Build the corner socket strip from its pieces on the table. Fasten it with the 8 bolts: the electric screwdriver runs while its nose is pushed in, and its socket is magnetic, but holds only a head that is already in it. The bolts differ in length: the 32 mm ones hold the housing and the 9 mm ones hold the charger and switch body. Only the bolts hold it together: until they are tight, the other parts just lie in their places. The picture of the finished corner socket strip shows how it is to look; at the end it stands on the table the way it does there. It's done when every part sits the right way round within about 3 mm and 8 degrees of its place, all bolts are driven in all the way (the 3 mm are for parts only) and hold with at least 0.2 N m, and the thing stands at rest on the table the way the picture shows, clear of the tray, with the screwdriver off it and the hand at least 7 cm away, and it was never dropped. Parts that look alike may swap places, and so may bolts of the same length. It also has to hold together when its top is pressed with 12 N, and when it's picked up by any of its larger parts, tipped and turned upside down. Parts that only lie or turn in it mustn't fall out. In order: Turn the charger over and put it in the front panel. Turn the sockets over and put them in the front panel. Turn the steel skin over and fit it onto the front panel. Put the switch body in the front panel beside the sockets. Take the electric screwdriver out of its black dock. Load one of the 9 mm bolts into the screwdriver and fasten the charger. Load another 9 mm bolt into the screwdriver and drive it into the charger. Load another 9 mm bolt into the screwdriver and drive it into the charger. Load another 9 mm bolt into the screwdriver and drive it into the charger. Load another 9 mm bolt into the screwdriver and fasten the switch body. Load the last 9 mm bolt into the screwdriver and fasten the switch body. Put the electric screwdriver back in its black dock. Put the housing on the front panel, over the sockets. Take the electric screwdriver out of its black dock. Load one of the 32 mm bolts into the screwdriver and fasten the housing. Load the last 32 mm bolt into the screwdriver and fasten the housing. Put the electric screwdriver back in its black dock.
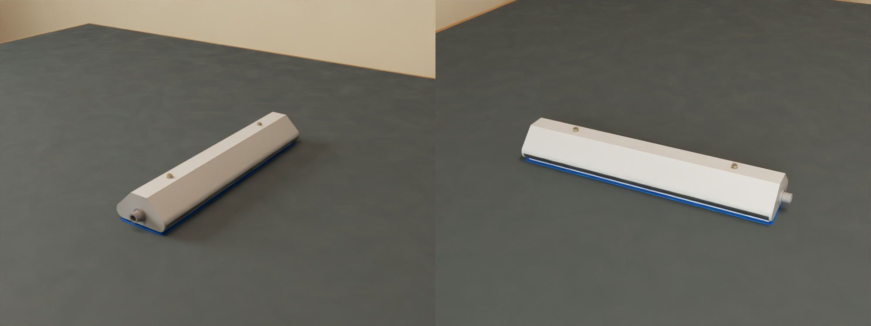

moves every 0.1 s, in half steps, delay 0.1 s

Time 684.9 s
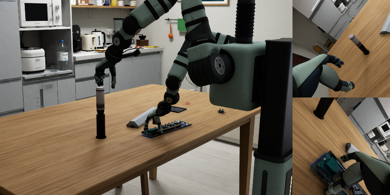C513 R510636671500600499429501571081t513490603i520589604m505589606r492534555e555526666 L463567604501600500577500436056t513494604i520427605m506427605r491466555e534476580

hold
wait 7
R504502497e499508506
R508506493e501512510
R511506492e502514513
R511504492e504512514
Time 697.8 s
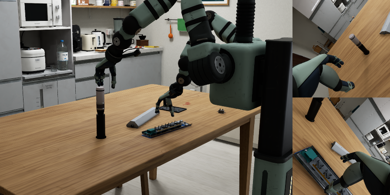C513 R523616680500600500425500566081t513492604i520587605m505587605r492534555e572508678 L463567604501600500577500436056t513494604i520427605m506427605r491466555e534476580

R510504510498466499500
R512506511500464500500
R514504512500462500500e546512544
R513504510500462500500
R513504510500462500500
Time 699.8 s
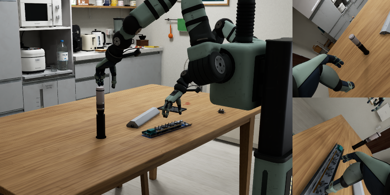C513 R534621692499600500421499439081t513493604i520586605m505586605r492534555e594516699 L463567604500600500577500436056t513494604i520427605m506427605r491466555e534476580

R511504509500462500500
R510504510502462501500
R510504510502462501500
R511504509500464500500
R511504509500464500500
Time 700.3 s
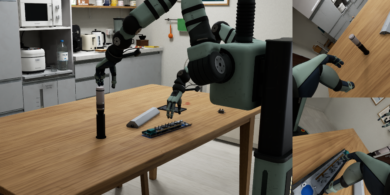C513 R536622695499600500447499415081t513493604i520586605m505586605r492534555e589520698 L463567604500600500577500436056t513494604i520427605m506427605r491466555e534476580

R513504510501462498500
R511502509500462500500
R511504509500462500500
R511504509500462500500
R512502507500462500500
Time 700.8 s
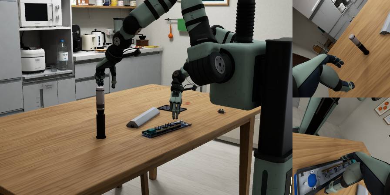C513 R539623697499600500475499403081t513493604i520586605m505586605r492534555e584524697 L463567604500600500577500436056t513494604i520427605m506427605r491466555e534476580

R511502509500464500500
R511504509500464500500
R511504509500462500500
R511504509500462500500
R511502509503462499500
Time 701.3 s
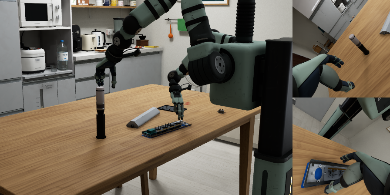C513 R542625700499600499514499401081t513493604i520586605m505586605r492534555e579529695 L463567604500600500577500436056t513494604i520427605m506427605r491466555e534476580

R511502509502462501500
R511504509500462500500
R513506510500464500500
R512506507500464500500
R512506507500462500500
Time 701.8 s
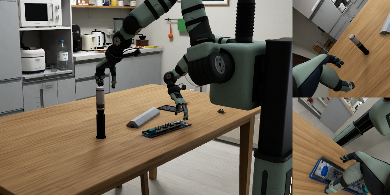C513 R545626703499600499546500411081t513493604i520586605m505586605r492534555e573533691 L463567604501600500577500436056t513494604i520427605m506427605r491466555e534476580

R511506509500464500500
R509506508500468500500
R509508505502476501500
R509512505502484501500
hold
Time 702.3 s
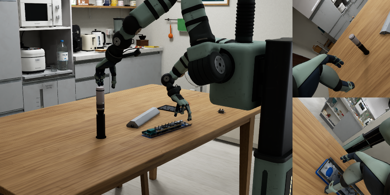C513 R547628705499600499569500428081t513493604i520586605m505586605r492534555e568536687 L463567604501600500577500436056t513494604i520427605m506427605r491466555e534476580

R504504500501498498500
hold
R501498498500500500500
hold
hold
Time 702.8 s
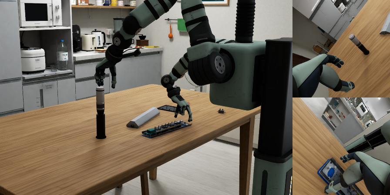C513 R547629706500600499571500429081t513493604i520586605m505586605r492534555e567537686 L463567604501600500577500436056t513494604i520427605m506427605r491466555e534476580

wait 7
R502504497
R501514494
R499522493
R499524493
R500520496
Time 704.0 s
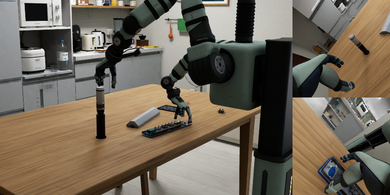C513 R547632705500600499571500429081t513493604i520586605m505586605r492534555e567539686 L463567604501600500577500436056t513494604i520427605m506427605r491466555e534476580

R502510497
hold
hold
R501498498
hold
hold
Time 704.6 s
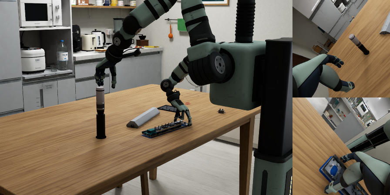C513 R547635705500600499571500429081t513493604i520586605m505586605r492534555e567542686 L463567604501600500577500436056t513494604i520427605m506427605r491466555e534476580

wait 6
R501502503
R499506506e503510504
R499504506 Le496502503
R498500503
R496498503
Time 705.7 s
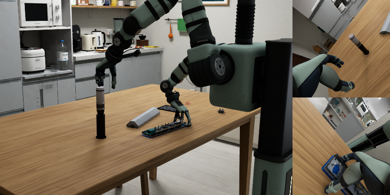C513 R546636706500600499571499429081t513493604i520587605m505586605r492534555e567543687 L463567604501600500577500436056t513494604i520427605m506427605r491466555e534477580

R497502501
R498500503
R500498504
hold
R502498501
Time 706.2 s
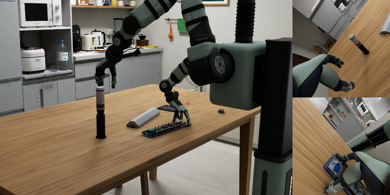C513 R546636707500600499571499429081t513493604i520588605m505588605r492534555e568544687 L463567604501600500577500436056t513494604i520427605m506427605r491466555e534476580

hold
R501500498
R499500497
hold
hold
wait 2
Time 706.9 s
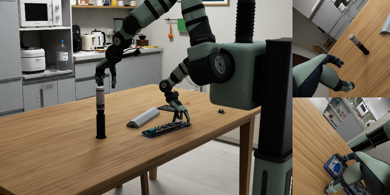C513 R545636707500600499571499429081t513493604i520588605m505588605r492534555e568544687 L463567604501600500577500436056t513494604i520427605m506427605r491466555e534476580

hold
hold
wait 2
R502498497
R508498491
R512492486
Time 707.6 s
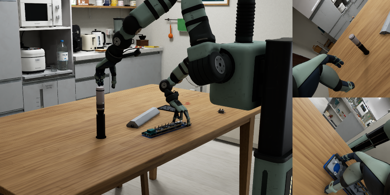C513 R546636707500600499571500429081t513493604i520588605m505587605r492534555e568544687 L463567604501600500577500436056t513494604i520427605m506427605r491466555e534476580

R509478489
R500462491
R487444481
R475432467
R458434456
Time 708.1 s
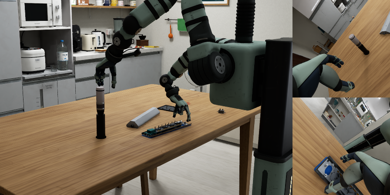C513 R545627703499600499571500429081t513493604i520586605m505586605r492534555e566535685 L463567604500600500577500436056t513494604i520427605m506427605r491466555e534476580

R452446450
R456464455
R467478465
R484490480
hold
